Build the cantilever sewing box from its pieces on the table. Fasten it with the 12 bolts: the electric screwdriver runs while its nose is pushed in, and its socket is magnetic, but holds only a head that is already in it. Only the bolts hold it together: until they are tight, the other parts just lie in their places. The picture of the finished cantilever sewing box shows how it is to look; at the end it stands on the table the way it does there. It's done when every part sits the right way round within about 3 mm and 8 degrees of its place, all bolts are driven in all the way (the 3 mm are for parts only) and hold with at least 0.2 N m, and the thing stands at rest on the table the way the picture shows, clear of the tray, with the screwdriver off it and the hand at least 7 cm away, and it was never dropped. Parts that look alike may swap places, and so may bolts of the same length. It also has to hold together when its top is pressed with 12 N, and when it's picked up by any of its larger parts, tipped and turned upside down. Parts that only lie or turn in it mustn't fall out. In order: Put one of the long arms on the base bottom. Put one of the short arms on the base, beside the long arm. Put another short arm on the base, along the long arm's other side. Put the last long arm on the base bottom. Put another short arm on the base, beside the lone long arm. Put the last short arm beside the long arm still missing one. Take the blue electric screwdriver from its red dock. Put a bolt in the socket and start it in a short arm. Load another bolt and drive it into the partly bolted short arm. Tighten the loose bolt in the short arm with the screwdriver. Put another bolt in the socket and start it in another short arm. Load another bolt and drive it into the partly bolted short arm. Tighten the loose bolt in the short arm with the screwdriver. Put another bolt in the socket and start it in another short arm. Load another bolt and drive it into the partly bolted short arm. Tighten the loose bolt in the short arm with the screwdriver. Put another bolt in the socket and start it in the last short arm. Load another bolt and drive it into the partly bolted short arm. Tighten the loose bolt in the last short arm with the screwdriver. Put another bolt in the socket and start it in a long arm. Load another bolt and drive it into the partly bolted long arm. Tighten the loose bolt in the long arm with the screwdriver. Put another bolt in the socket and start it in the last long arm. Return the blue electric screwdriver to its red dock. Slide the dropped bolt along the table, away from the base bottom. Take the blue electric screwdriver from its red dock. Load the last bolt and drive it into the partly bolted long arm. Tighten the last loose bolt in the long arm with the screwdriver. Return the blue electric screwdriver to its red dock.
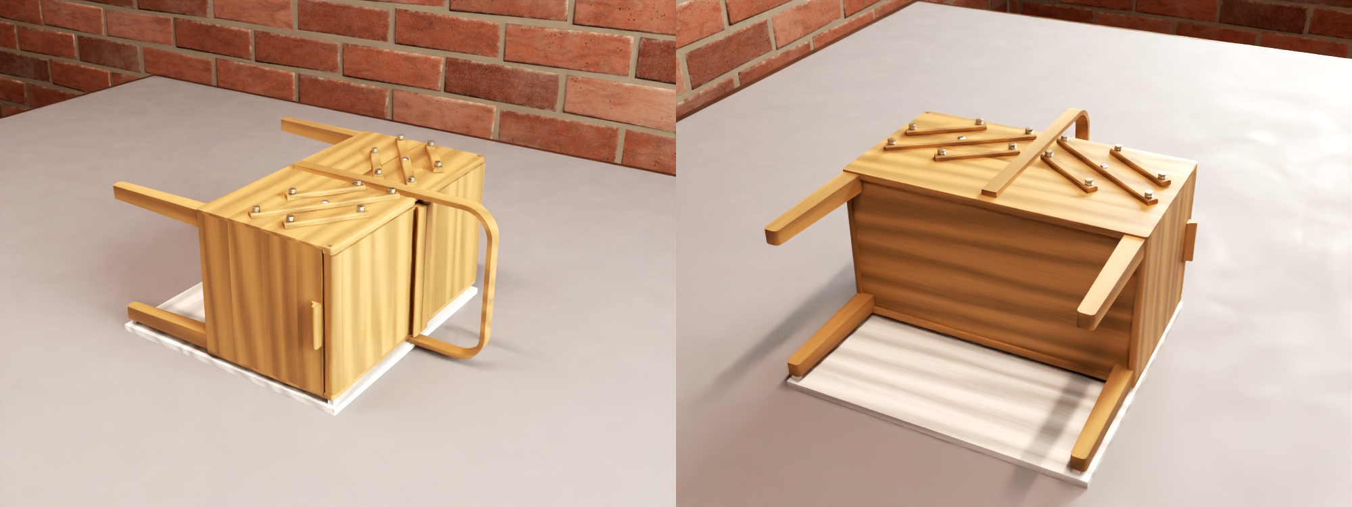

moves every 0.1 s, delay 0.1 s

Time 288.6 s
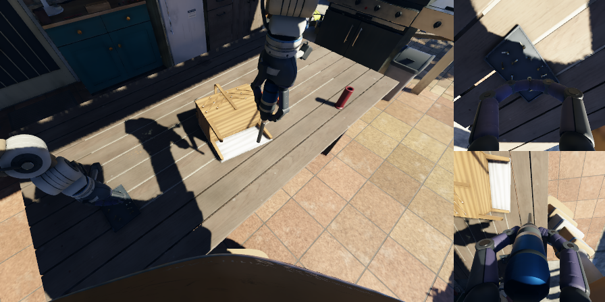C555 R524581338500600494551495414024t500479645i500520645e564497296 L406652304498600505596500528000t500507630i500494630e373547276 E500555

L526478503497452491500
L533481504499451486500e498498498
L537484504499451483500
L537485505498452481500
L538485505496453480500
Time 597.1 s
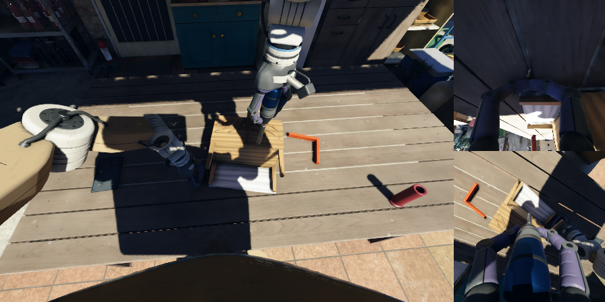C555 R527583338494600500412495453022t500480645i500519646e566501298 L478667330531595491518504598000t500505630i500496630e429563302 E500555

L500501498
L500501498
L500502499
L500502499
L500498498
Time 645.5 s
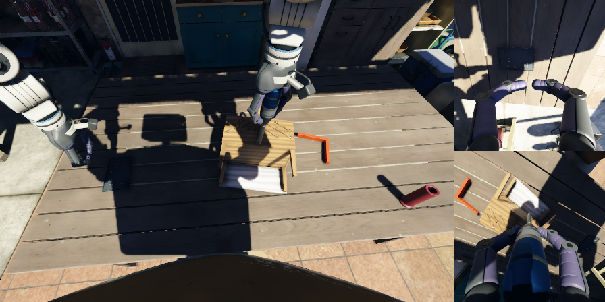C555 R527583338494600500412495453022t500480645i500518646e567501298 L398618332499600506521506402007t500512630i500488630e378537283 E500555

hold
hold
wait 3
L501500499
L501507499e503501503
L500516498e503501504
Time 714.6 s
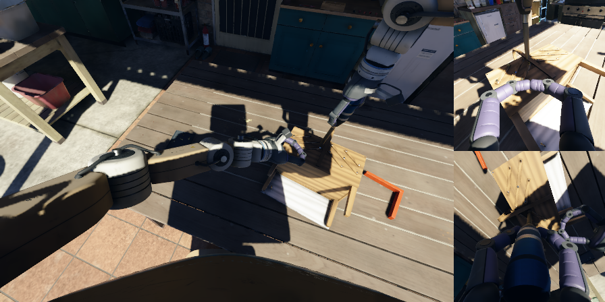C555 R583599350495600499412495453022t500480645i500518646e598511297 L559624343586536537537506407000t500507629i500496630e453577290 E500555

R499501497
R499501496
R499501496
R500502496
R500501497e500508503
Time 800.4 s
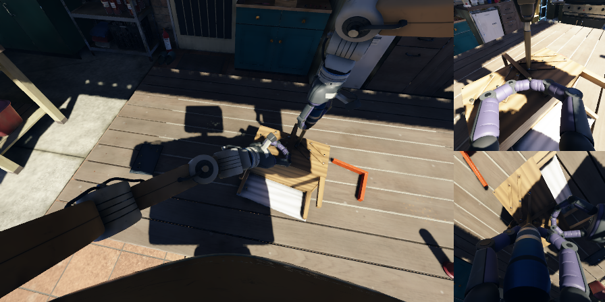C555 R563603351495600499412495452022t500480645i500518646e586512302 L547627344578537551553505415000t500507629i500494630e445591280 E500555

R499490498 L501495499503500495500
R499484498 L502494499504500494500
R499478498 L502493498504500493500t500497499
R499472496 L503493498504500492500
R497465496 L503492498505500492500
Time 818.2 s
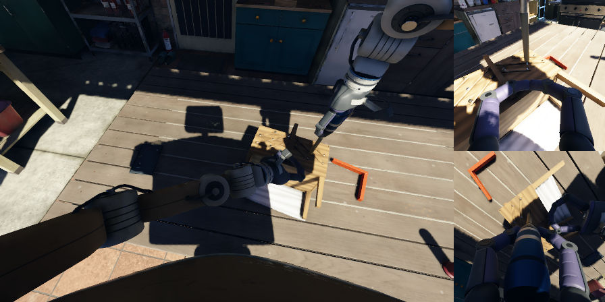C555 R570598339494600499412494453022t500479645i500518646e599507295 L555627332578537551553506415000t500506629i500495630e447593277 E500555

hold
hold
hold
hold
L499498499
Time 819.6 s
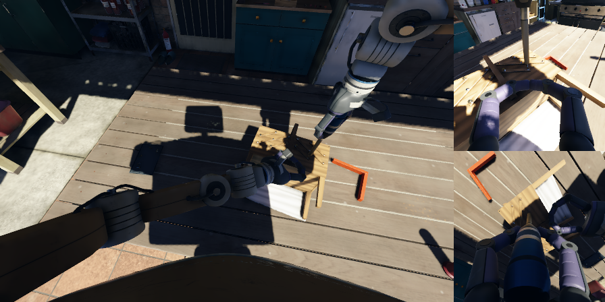C555 R570599338494600499412495453022t500479645i500518646e600508295 L555627332578537551553505415000t500506629i500495630e448593277 E500555

hold
hold
hold
hold
hold
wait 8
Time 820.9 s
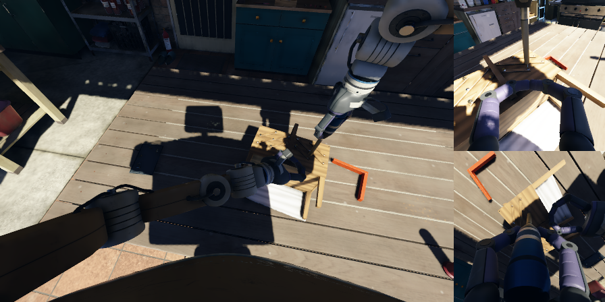C555 R570599338494600499412495453022t500479645i500518646e600508295 L555627332578537551553505415000t500506629i500495630e448593277 E500555

hold
hold
hold
hold
hold
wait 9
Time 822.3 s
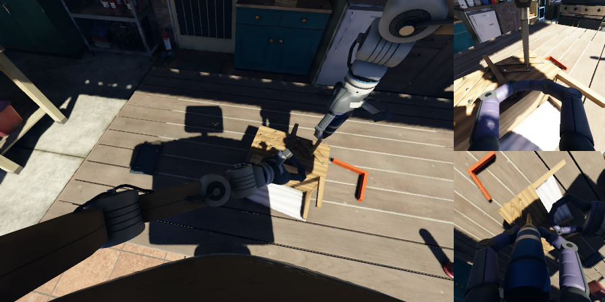C555 R570599338494600499412495453022t500479645i500518646e600508295 L555627332578537551553505415000t500506629i500495630e448593277 E500555

hold
hold
hold
hold
hold
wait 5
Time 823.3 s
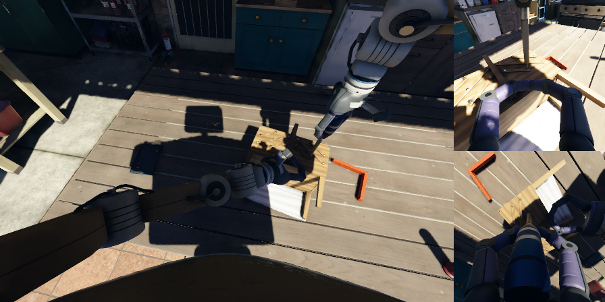C555 R570599338494600499412495453022t500479645i500518646e600508295 L555627332578537551553505415000t500506629i500495630e448593277 E500555

hold
hold
hold
hold
hold
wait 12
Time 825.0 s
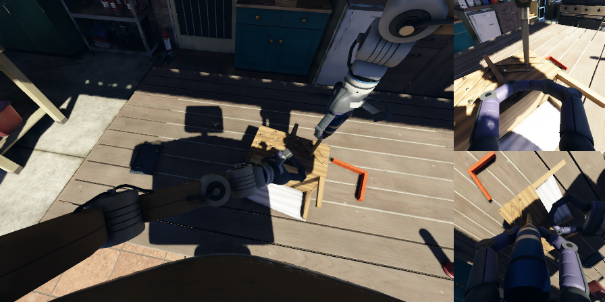C555 R570599338494600499412495453022t500479645i500518646e600508295 L555627332578537551553505415000t500506629i500495630e448593277 E500555

hold
hold
hold
hold
hold
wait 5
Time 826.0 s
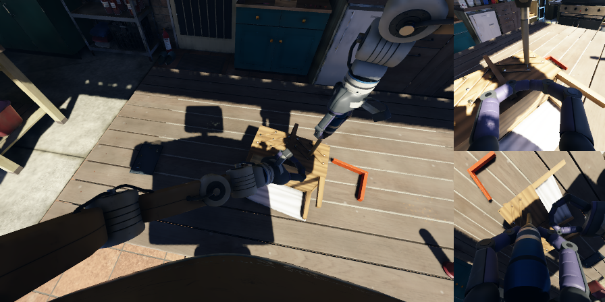C555 R570599338494600499412495453022t500479645i500518646e600508295 L555627332578537551553505415000t500506629i500495630e448593277 E500555

hold
hold
hold
hold
hold
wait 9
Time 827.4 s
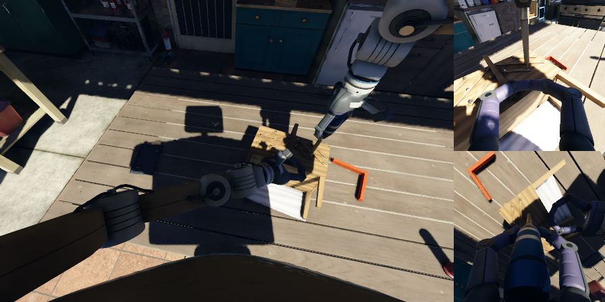C555 R570599338494600499412495453022t500479645i500518646e600508295 L555627332578537551553505415000t500506629i500495630e448593277 E500555

hold
hold
hold
hold
hold
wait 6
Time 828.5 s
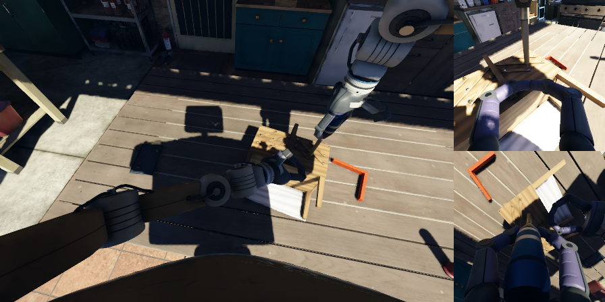C555 R570599338494600499412495453022t500479645i500518646e600508295 L555627332578537551553505415000t500506629i500495630e448593277 E500555

hold
hold
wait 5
R499498498
hold
R500499498
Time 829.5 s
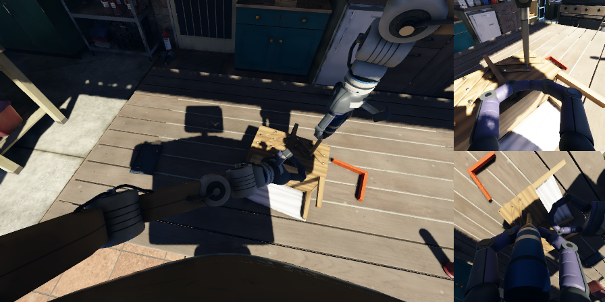C555 R570599338494600499412495453022t500479645i500518646e600508295 L555627332578537551553505415000t500506629i500495630e448593277 E500555

R500499498
R500499498
R499499498
R499499498
hold
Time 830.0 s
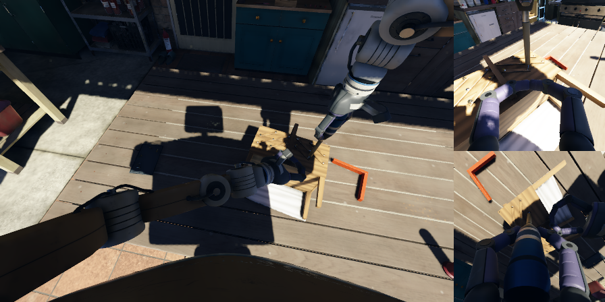C555 R571600338494600499412495453022t500479645i500518646e601508295 L555627332578537551553505415000t500506629i500495630e448593277 E500555

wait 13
R499498498
R498500498
R498501497
hold
hold
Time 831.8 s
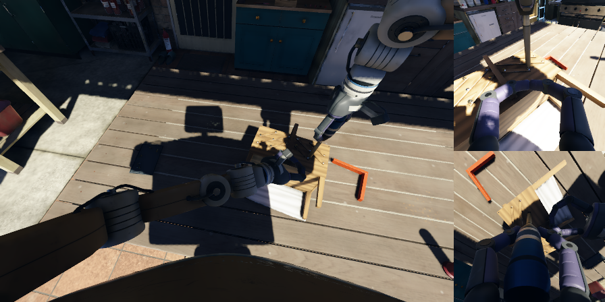C555 R571601338494600500412495453022t500479645i500518646e601509296 L555627332578537551553505415000t500506629i500495630e448593277 E500555

hold
hold
hold
R499498499
hold
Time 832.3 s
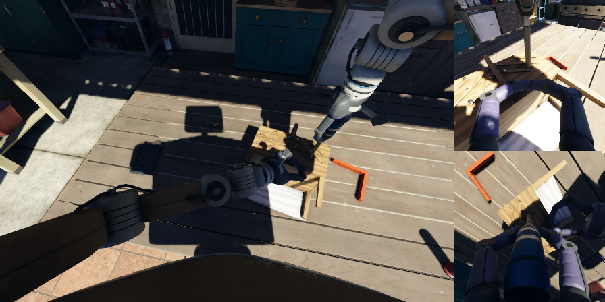C555 R571601338494600500412495453022t500479645i500518646e601509295 L555627332578537551553505415000t500506629i500495630e448593277 E500555

hold
hold
hold
hold
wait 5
Ri500471486
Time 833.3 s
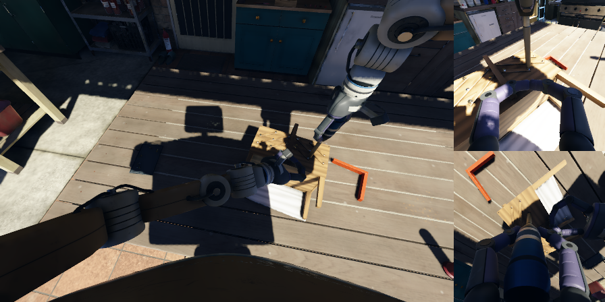C555 R571601338494600500412495453022t500479645i500518646e601509296 L555627332578537551553505415000t500506629i500495630e448593277 E500555

hold
hold
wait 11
R499499499
R499501499
R499501500
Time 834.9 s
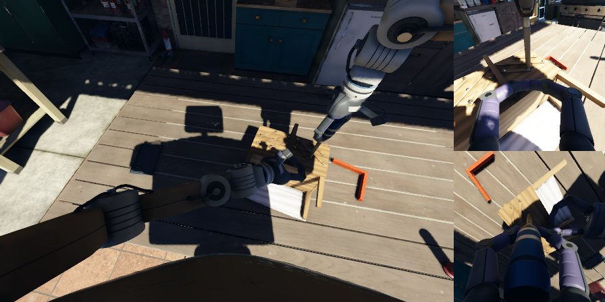C555 R571602338494600500412495453022t500479645i500518646e601509296 L555627332578537551553505415000t500506629i500495630e448593277 E500555

hold
R500498499
hold
R499497498
R498497497t500521490
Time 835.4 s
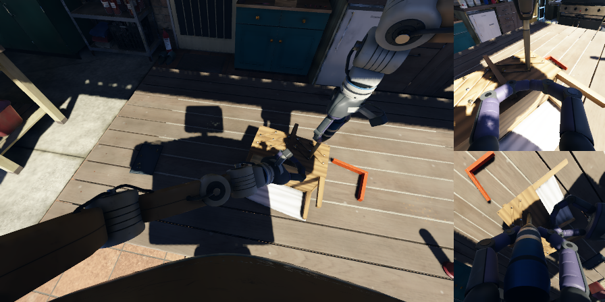C555 R571602338494600499412495453022t500480645i500518646e601510296 L555627332578537551553505415000t500506629i500495630e448593277 E500555

hold
R497498498
R497498499
R498498500
hold
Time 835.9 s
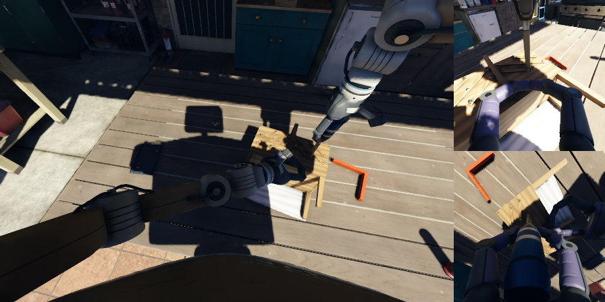C555 R570602338495600500412495453022t500479645i500518646e600510296 L555627332578537551553505415000t500506629i500495630e448593277 E500555

R500498499
R500498498
R500499498
R499500498
R499501498
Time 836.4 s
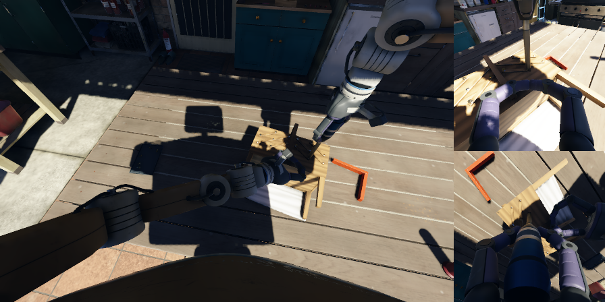C555 R571602338494600500412495453022t500480645i500518646e601510296 L555627332578537551553505415000t500506629i500495630e448593277 E500555

R499502498
R499503498
hold
R500502498
hold
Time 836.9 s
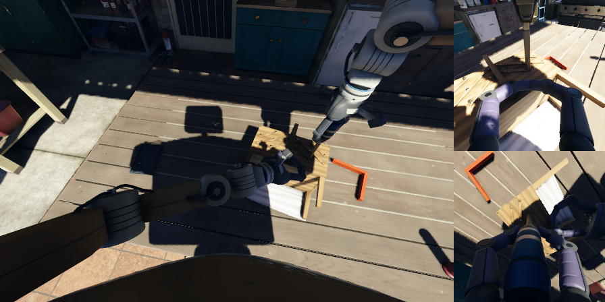C555 R571603338494600500412495453022t500480645i500518646e601510296 L555627332578537551553505415000t500506629i500495630e448592277 E500555

R499502498
hold
R499502498
R499503499
hold
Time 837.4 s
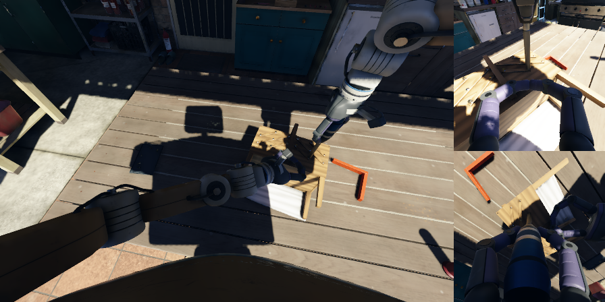C555 R571604338494600500412495453022t500480645i500518646e601511297 L555627332578537551553505415000t500506629i500495630e448592277 E500555

Ri500471485
R499503498
hold
hold
R500503498
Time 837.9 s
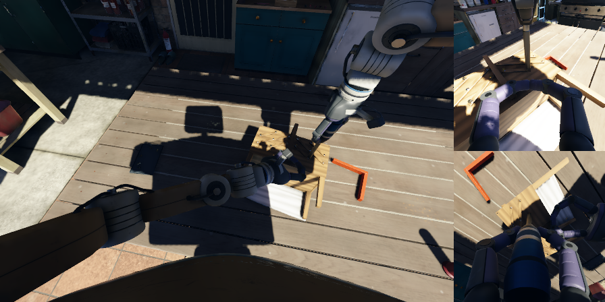C555 R571604338494600500412495453022t500480645i500518646e601511297 L555627332578537551553505415000t500506629i500495630e448592277 E500555

hold
hold
R499503498
hold
R499503498
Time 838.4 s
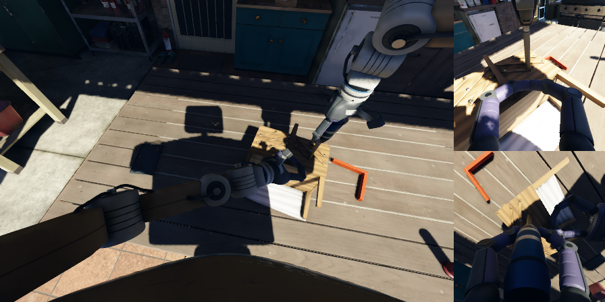C555 R571604338494600500412495453022t500480645i500518646e601511297 L555627332578537551553505415000t500506629i500495630e448592277 E500555

hold
hold
hold
hold
hold
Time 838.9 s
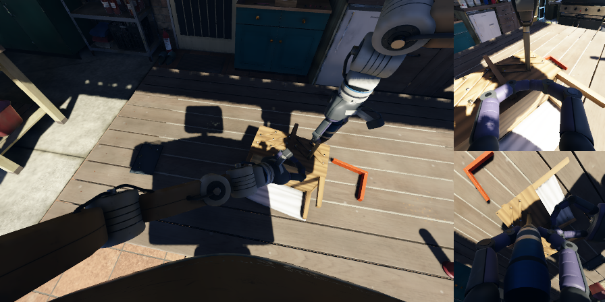C555 R571604338494600500412495453022t500480645i500518646e601511297 L555627332578537551553505415000t500506629i500495630e448592277 E500555

hold
hold
hold
hold
hold
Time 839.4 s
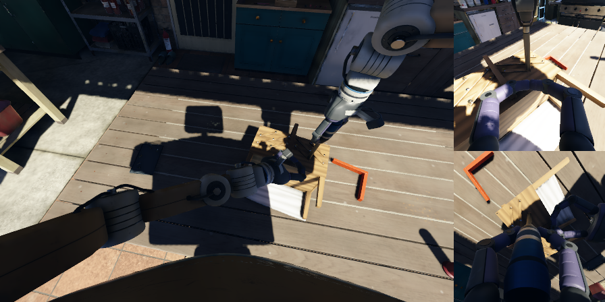C555 R571604338494600500412495453022t500480645i500518646e601511297 L555627332578537551553505415000t500506629i500495630e448592277 E500555

hold
hold
hold
hold
hold
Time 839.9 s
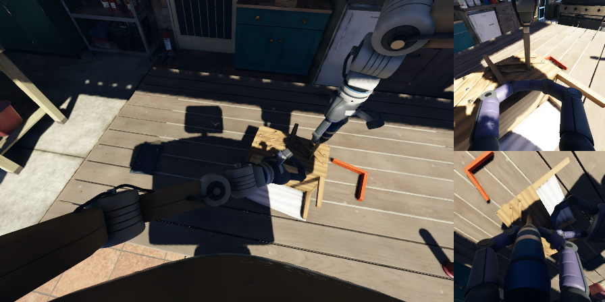C555 R571604338494600500412495452022t500479645i500518646e601511297 L555627332578537551553505415000t500506629i500495630e448592277 E500555

R500501498
R499499498
R499498498
R499498498
hold
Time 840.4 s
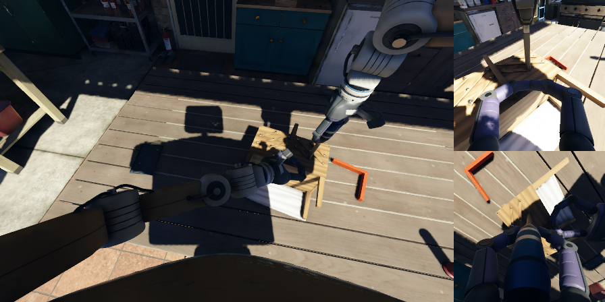C555 R571604338494600500412495453022t500479645i500518646e601511297 L555627332578537551553505415000t500506629i500495630e448592277 E500555

hold
hold
hold
hold
hold
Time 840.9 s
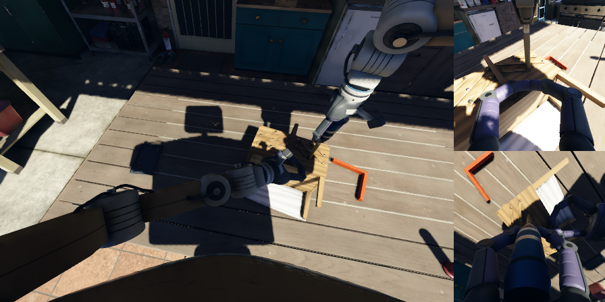C555 R571604338494600500412495453022t500479645i500518646e601511296 L555627332578537551553505415000t500506629i500495630e448592277 E500555

hold
hold
hold
hold
hold
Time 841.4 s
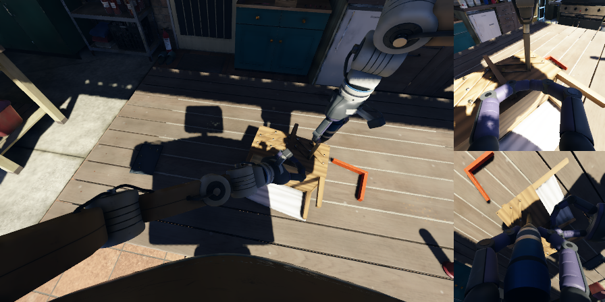C555 R571604338494600500412495453022t500479645i500518646e601511296 L555627332578537551553505415000t500506629i500495630e448592277 E500555

hold
hold
hold
hold
hold
